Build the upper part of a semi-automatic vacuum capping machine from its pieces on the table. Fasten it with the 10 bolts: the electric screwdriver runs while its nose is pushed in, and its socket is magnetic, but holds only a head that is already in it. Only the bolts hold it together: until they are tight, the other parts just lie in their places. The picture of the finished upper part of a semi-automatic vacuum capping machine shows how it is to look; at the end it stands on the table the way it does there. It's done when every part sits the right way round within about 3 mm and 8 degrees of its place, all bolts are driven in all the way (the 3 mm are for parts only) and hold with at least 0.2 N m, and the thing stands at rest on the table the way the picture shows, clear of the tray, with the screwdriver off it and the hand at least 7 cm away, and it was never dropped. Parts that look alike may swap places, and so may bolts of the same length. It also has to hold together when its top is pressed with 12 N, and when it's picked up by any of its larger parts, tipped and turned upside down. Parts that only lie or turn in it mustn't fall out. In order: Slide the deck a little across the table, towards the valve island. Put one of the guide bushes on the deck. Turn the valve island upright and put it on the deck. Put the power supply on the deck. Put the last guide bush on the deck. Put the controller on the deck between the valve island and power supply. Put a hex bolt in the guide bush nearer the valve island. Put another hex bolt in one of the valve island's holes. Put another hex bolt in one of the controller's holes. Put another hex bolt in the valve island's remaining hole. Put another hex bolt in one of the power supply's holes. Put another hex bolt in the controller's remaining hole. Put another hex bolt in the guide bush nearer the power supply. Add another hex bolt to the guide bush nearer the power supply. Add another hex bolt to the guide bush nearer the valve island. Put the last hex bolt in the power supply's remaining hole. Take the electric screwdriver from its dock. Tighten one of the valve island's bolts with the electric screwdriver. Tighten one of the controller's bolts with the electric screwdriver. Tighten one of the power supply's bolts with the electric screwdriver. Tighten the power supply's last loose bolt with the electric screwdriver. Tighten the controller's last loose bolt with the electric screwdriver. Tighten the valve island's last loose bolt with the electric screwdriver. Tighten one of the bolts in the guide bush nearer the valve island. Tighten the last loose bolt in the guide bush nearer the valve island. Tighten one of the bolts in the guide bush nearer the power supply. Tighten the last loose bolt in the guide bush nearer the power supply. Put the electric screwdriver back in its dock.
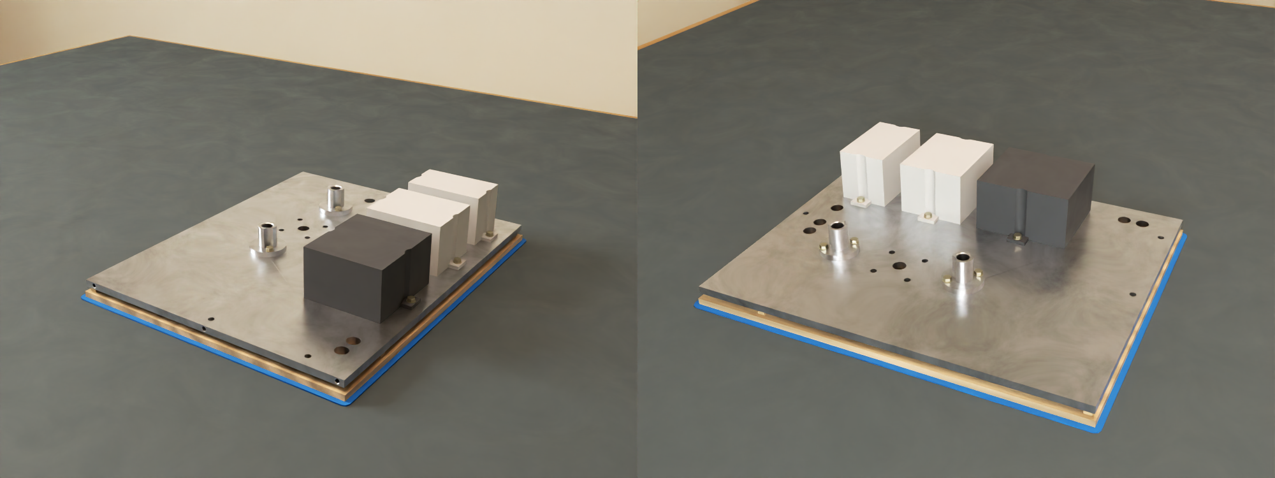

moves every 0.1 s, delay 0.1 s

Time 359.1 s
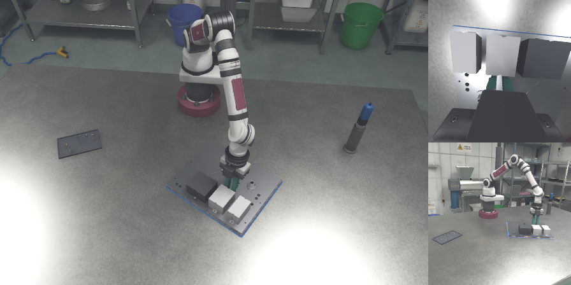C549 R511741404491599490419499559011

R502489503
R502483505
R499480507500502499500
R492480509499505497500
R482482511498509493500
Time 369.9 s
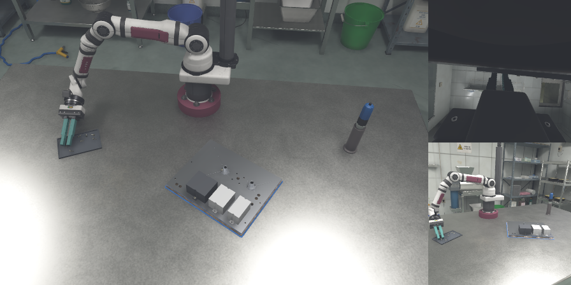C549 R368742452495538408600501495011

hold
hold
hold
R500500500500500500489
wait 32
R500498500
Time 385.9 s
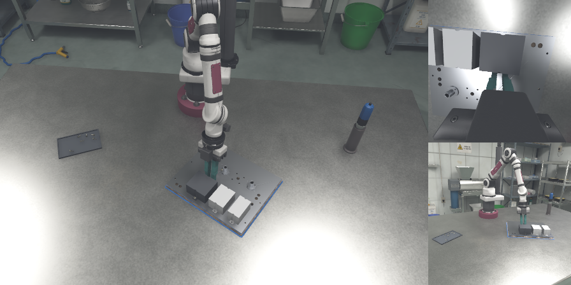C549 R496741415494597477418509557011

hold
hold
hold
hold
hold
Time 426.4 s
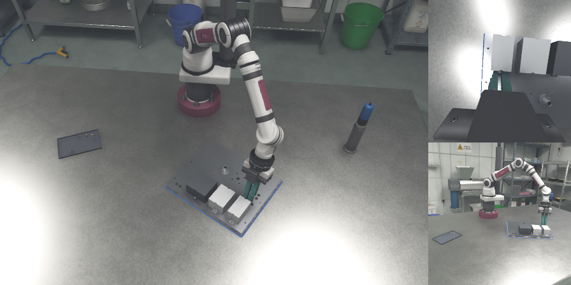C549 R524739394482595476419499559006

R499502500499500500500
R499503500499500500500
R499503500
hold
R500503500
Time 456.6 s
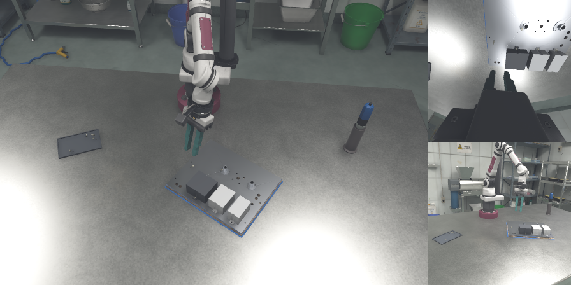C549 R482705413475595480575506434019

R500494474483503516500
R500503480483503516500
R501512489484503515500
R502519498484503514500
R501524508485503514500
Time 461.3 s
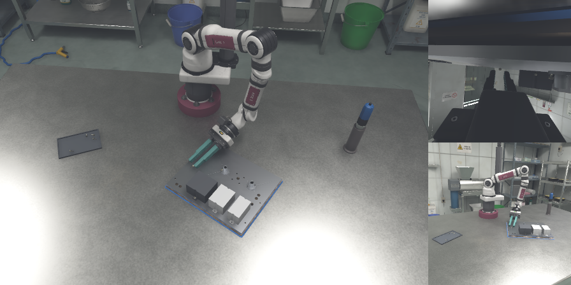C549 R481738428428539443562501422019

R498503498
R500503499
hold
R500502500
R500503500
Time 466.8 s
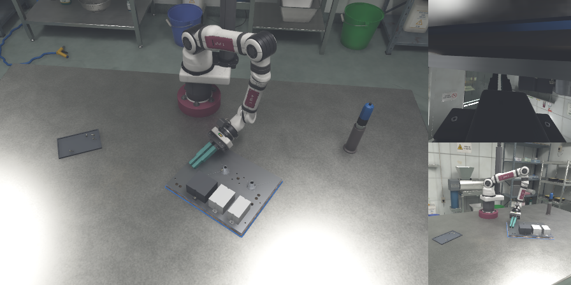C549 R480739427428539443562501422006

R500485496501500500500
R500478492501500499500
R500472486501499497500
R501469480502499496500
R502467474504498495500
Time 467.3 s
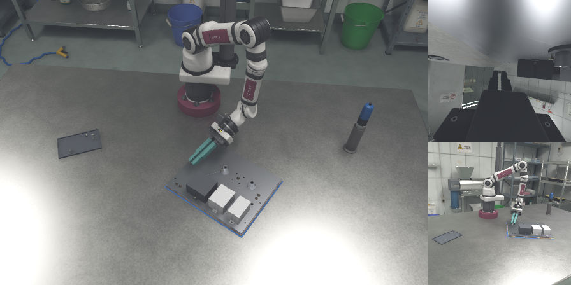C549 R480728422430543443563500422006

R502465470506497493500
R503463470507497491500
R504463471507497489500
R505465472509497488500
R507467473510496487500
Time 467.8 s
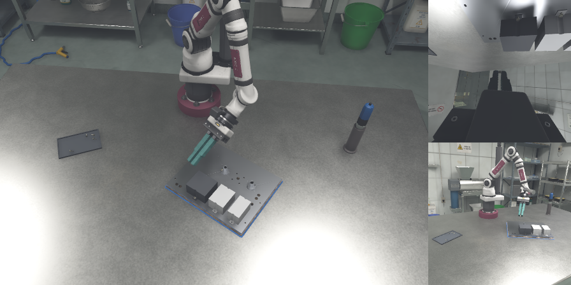C549 R482709407441562448566500425006

R509471475510495487500
R509476478511495486500
R509484481512495486500
R510492482513495485500
R511502484514495484500
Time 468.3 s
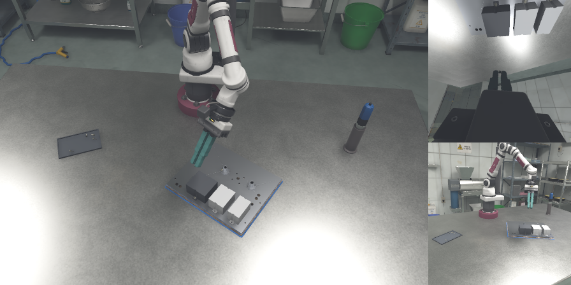C549 R487696394464585461572498430006

R511510485514494484500
R512520486515494484500
R512529488516494484500
R510538490515494484500
R509544492514495485500
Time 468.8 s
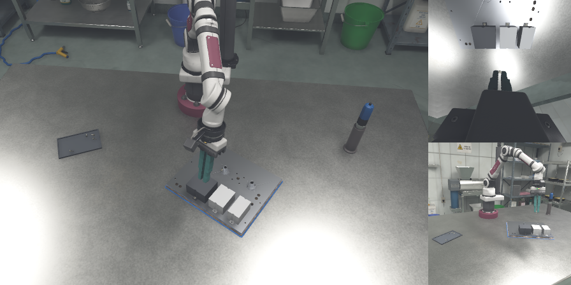C549 R493705386494599486577496437006

R509547493513496487500
R508547494511496490500
R506543497508497493500
R505538501505499495500
R504530503503500497500
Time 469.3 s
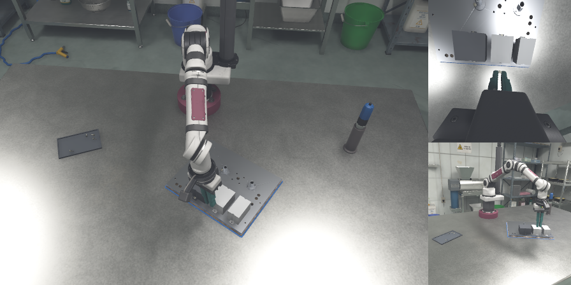C549 R498731383514599508581493441006

R503522503
R502514503
R501508503
hold
R500501501
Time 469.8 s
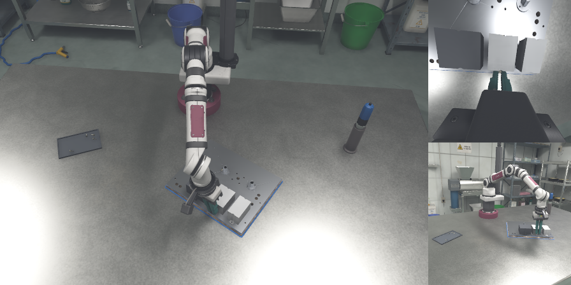C549 R499738384515598509580493441006

hold
hold
R500500500
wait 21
R501502501
R502503502
hold
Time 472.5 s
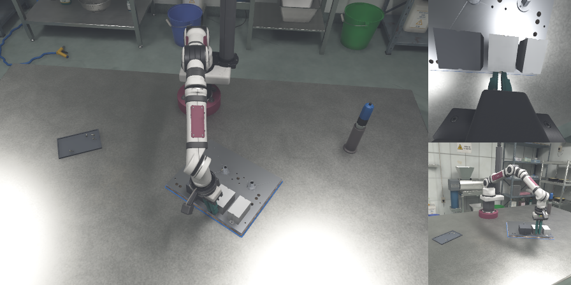C549 R499738384515598509580493441006

hold
hold
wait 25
R500501500500500501500
R500502500500500502500
R500503500500500502500
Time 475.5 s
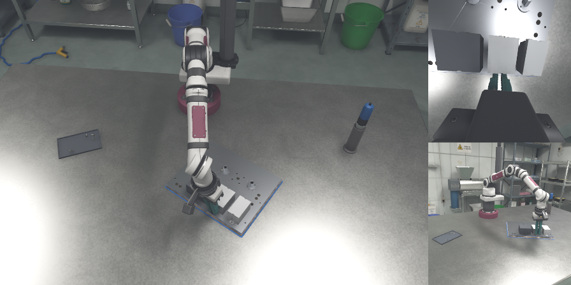C549 R499739385513599509580494441006

R500503499
R500503500
R500503500
R500503500
R500503500
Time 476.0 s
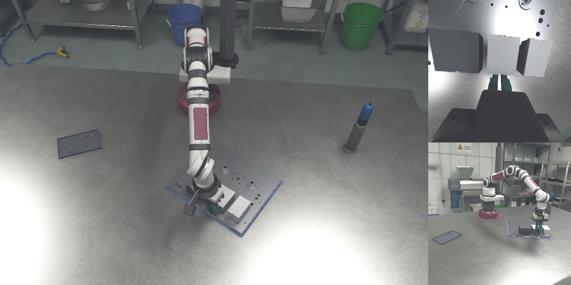C549 R499741384513599509581495441006

hold
R500501500500500500515
R500501500500500500505
hold
hold
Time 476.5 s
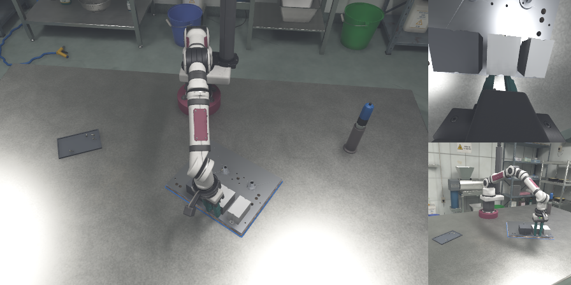C549 R499741385513599509581495441013

hold
hold
hold
R501500499500500500500
hold
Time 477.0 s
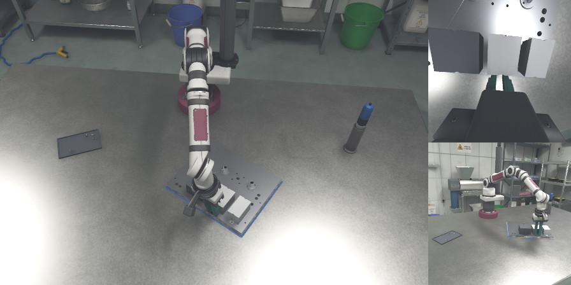C549 R499741385512599509581496441012

hold
hold
hold
hold
hold
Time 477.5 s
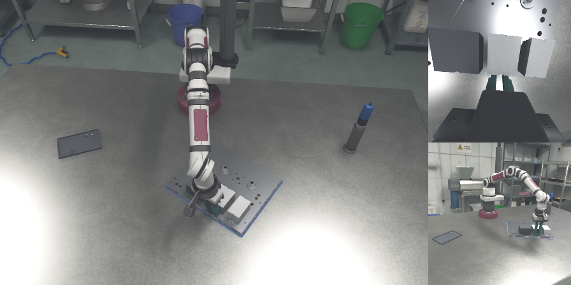C549 R499741385512599509581496441012

hold
hold
hold
hold
hold
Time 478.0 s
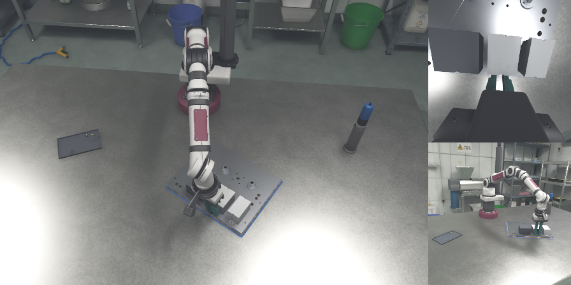C549 R499741385512599509581496441012

hold
hold
hold
hold
hold
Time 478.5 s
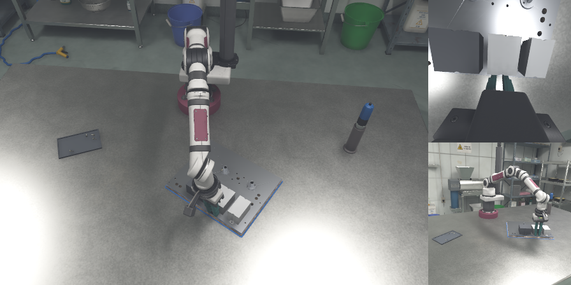C549 R499741385512599509581496441012

hold
hold
hold
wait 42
R501497499
R500492498
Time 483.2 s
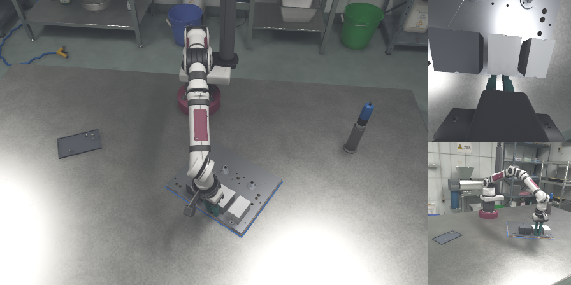C549 R499741385512599509581496441011

R498485496
R496480495500501500500
R493479497501504500500
R490481501502508500500
R486487506503514500500
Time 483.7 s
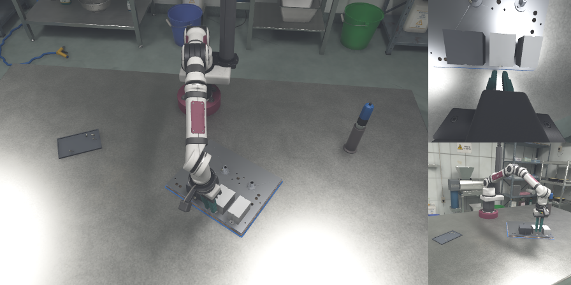C549 R495730384513599510575496434011

R482492512504520500500
R478496517506526500500
R474498521507530500500
R471499523508534500500
R469499525509536500500
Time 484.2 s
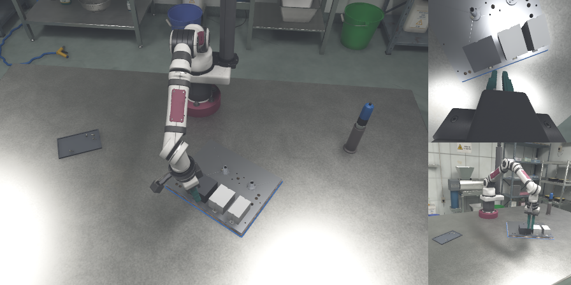C549 R483729393519597511535504406011

R468499526510538500500
R468500526511538500500
R468500525511538500500
R468500525512538500500
R467500526512538500500
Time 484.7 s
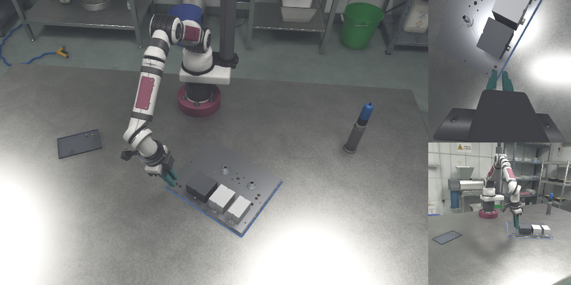C549 R465728406529595512465522409011

R467501527512538500500
R467501527512538500500
R468502525513537499500
R469502524513537498500
R468502524513537498500
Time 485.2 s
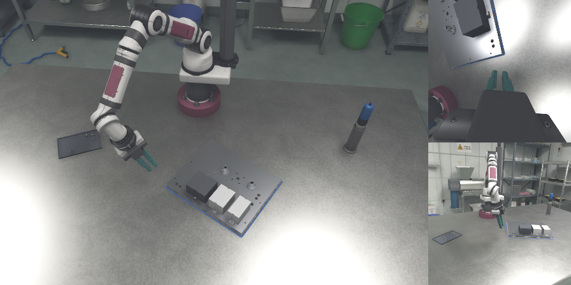C549 R447729421539592508417538461011

R468502525513537498500
R469503525514537497500
R469503524514536497500
R467503524514536496500
R468503524514536496500
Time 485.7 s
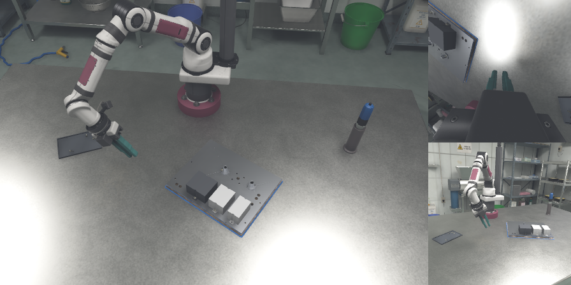C549 R429730434548588500417545533011

R468503524514536495500
R468503524514536494500
R467503524515535494500
R467504524515534493500
R467505523514534493500
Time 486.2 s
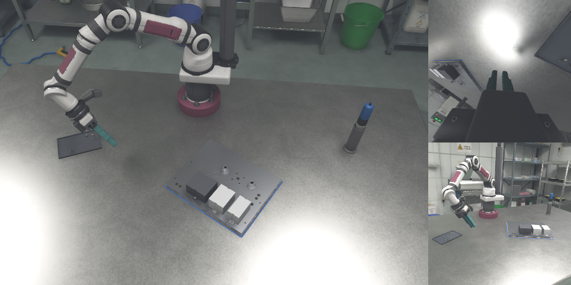C549 R412731448554583488465535587011

R467505522514534492500
R467505522514533492500
R469505520513531492500
R472506518511528492500
R477507515509523493500
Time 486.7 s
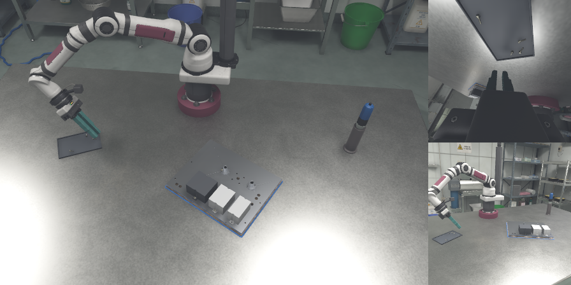C549 R395734459556579475526512596011

R483509511508519494500
R490511507506513496500
R496513504503508498500
R500511501
R502508499
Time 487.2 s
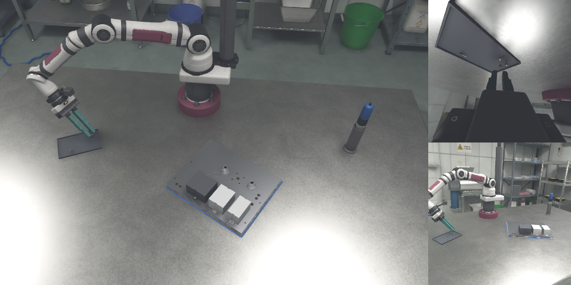C549 R391739462556577469547501588011

R501505499
hold
hold
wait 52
R501500500
R502502499
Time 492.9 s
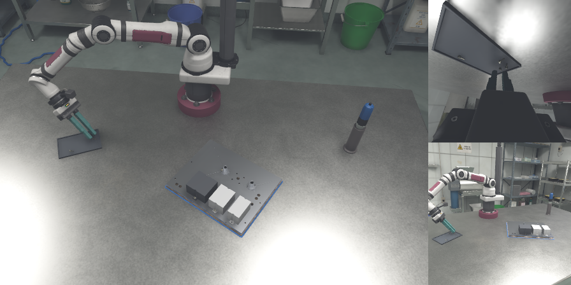C549 R391741462555578470547501588011

R502503499500499500500
R502504499
R502504499
R502504499
R501503499
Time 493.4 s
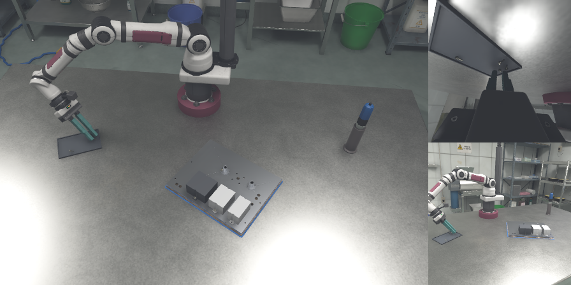C549 R392742461556578470546501589011

R501503500
hold
R500502500
R500503500
R500500500
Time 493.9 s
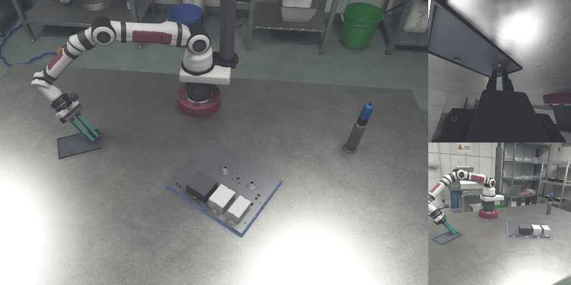C549 R393743461556577470546501589011

hold
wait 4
R500500500500500500489
hold
hold
hold
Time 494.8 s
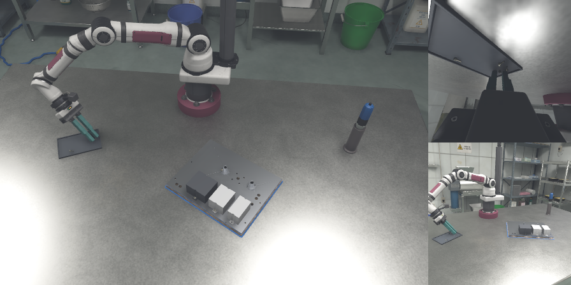C549 R393743461556578470546501589006

hold
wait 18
R500497500
R500494500
R503489499
R507485496
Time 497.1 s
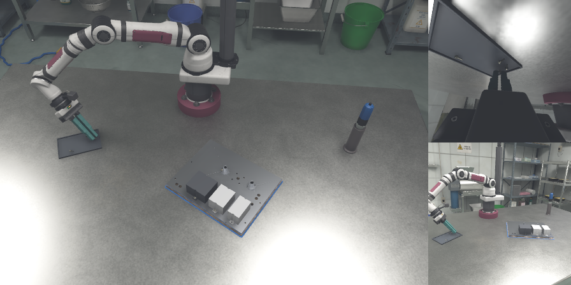C549 R393740461555578470546501589006

R515485491501501499500
R524488487
R533493482500502499500
R540497478
R544499477500502499500
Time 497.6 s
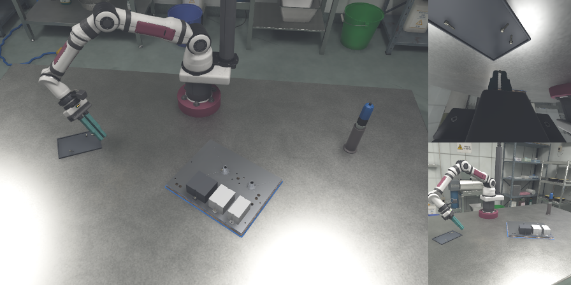C549 R408736453555578469549501587006

R545500477500503499500
R545500477499503499500
R544501476499502500500
R543501475500502500500
R543501475500503499500
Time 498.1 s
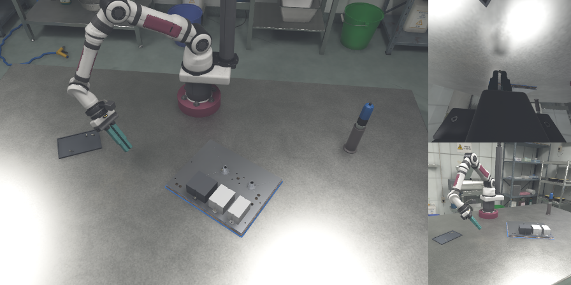C549 R432736440553578467553501585006

R543501475499503499500
R543500475499503499500
R543500476
R544500476499502499500
R543501476499503499500
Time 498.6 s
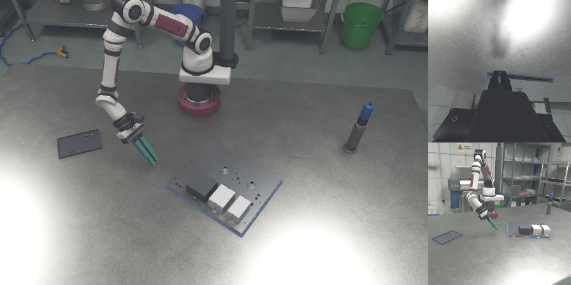C549 R456736427551578464557501582006

R541501478499503499500
R536502481499502499500
R530504484500502500500
R521506489
R511507494499501499500
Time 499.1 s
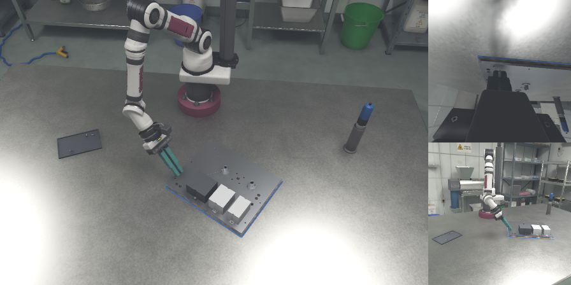C549 R474739418550578462560500580006

R505506497
R502504499500500500515
R500502500500500500513
R500501499
hold
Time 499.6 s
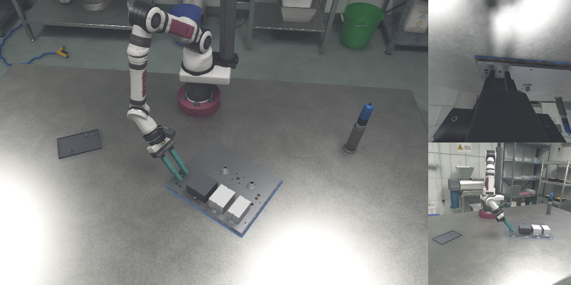C549 R475740417550577461560501580019

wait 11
R501500500
R501498499500499499500
R500496499499498498500
R499496500497496495500
R499496502495493492500
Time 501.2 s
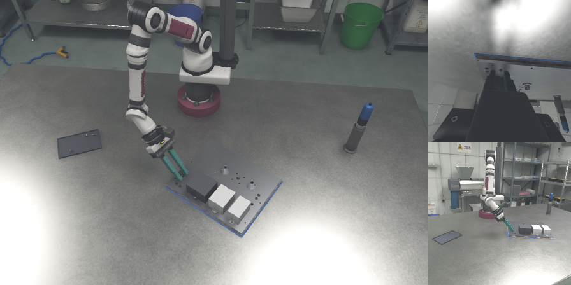C549 R475739417554575462558500582019

R498496502494491489500
R497497502493489487500
R497498502492489486500
R497499503493490487500
R497499502495492490500
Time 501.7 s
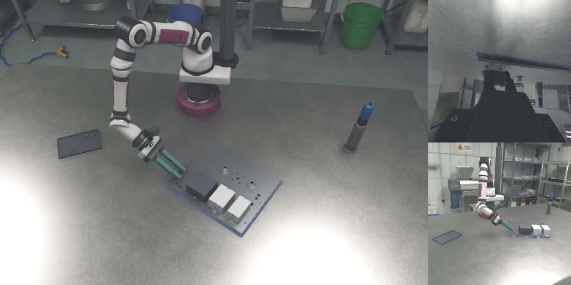C549 R474737419577555466541499591019

R498499501496495494500
R499500501497497496500
hold
hold
hold
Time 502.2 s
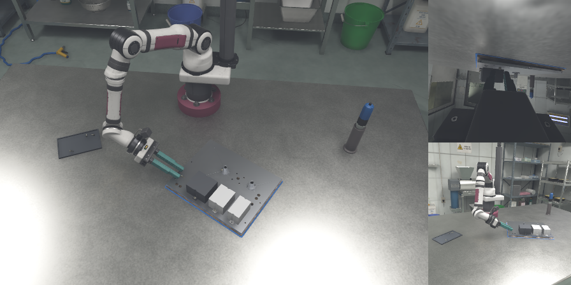C549 R473737419582548469535500594019

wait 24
R502501499500502500500
R503503498500506500500
R503503498500506500500
R503503499
R503504499
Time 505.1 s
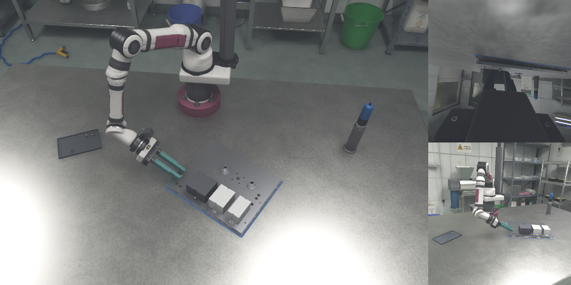C549 R474738418580548463541500591019

R502503499
R500502500
R500502500
R500502499
R500502500
